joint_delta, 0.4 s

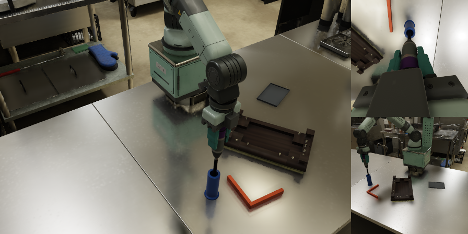R joints 48 47 38 86 -32 59 -8, 502 -254 246, 0 0 -100, 11 -99 0, 33. Camera 972 -709 882, -63 42 -65, 56 83 0

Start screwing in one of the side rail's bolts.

R469458512504526532524467
